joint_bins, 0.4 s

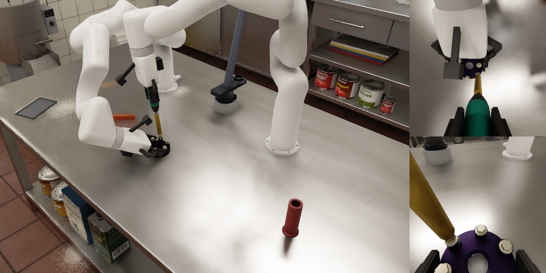R joints 7 56 26 86 21 83 -139, 405 13 23, -80 30 -52, 35 94 0, 83. L joints 39 7 11 110 -4 70 32, 374 -23 213, -5 12 -99, -34 -94 -9, 32. Camera 1080 887 861, -59 -55 -59, -68 73 0

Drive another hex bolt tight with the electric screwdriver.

128 128 128 128 128 128 128 226 128 129 128 129 128 126 128 0
